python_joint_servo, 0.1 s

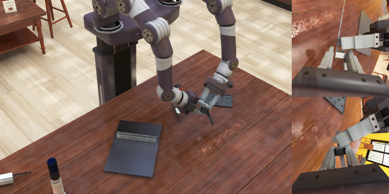R joints -3 67 38 68 118 52 -90, 506 -13 113, 41 71 -57, 18 55 81, 30. L joints -2 74 19 72 82 45 69, 488 16 110, 6 -70 -71, -63 -58 52, 39. Torso joints 859. Base. Camera 1261 -1045 1218, -57 52 -64, 67 75 1
right.servo_j([-0.047, 1.176, 0.666, 1.189, 2.067, 0.909, -1.575])
right.gripper.move(0.030)
left.servo_j([-0.041, 1.299, 0.327, 1.251, 1.423, 0.789, 1.206])
left.gripper.move(0.039)
torso.move(0.859)
base.move(0.000, 0.000, 0.000)

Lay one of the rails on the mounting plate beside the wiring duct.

right.servo_j([-0.046, 1.172, 0.667, 1.194, 2.068, 0.904, -1.572])
right.gripper.move(0.022)
left.servo_j([-0.014, 1.264, 0.336, 1.284, 1.405, 0.796, 1.195])
